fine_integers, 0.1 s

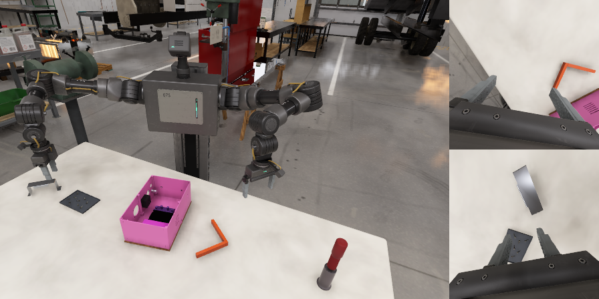R 407 -534 126, 0 0 -100, -97 -23 0, 52. L 476 378 189, -1 1 -100, 54 -84 -1, 110. Base. Camera 1243 280 838, -85 -5 -53, -8 100 4
40699,-53370,12595,24651,-19412,-37,5153,47618,37807,18912,-30045,-8866,57,11000,0,0,0

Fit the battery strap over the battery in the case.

40128,-58176,10477,25789,-17870,-36,5153,47628,37805,18904,-30038,-8864,58,11000,-1,0,0
